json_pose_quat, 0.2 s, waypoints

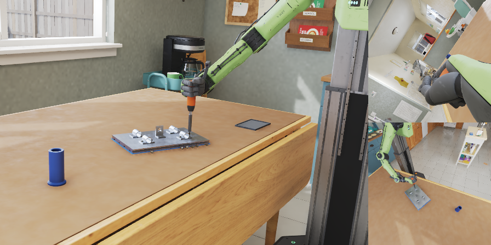R 419 -409 210, 54 84 4, 84 -54 -1, 0, tips 35 64 102, 20 38 68, 6 37 67, -9 34 61. Base. Camera 1667 365 466, -81 -54 -25, -57 82 5
{"arm": {"position": [0.419, -0.409, 0.210], "rotation": [0.348, -0.609, -0.328, -0.633], "gripper": 0.000, "thumb": [0.035, 0.064, 0.102], "index": [0.020, 0.038, 0.068], "middle": [0.006, 0.037, 0.067], "ring": [-0.009, 0.034, 0.061]}, "base": [0.000, 0.000, 0.000]}

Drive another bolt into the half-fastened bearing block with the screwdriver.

{"arm": {"position": [0.422, -0.410, 0.209], "rotation": [0.347, -0.611, -0.331, -0.630], "thumb": [0.034, 0.065, 0.102], "index": [0.022, 0.047, 0.058], "middle": [0.005, 0.046, 0.057], "ring": [-0.010, 0.042, 0.055]}, "base": [0.000, 0.000, 0.001]}
